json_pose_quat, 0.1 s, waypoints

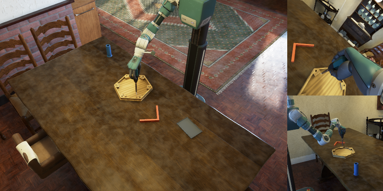R 618 12 973, 5 8 -100, 98 20 6, 25, tips 14 26 124, 23 64 125, 5 68 125, -10 43 56, -22 42 51. Base. Camera 1360 918 2011, -46 -52 -72, -73 68 -2
{"arm": {"position": [0.618, 0.012, 0.973], "rotation": [0.008, -0.632, -0.774, -0.045], "gripper": 0.025, "thumb": [0.014, 0.026, 0.124], "index": [0.023, 0.064, 0.125], "middle": [0.005, 0.068, 0.125], "ring": [-0.010, 0.043, 0.056], "little": [-0.022, 0.042, 0.051]}, "base": [0.000, 0.000, 0.000]}

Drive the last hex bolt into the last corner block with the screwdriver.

{"arm": {"position": [0.613, 0.033, 0.971], "rotation": [0.011, -0.609, -0.792, -0.044], "gripper": 0.010, "thumb": [0.016, 0.055, 0.113], "index": [0.021, 0.052, 0.121], "middle": [0.006, 0.049, 0.117]}, "base": [0.000, -0.001, 0.000]}
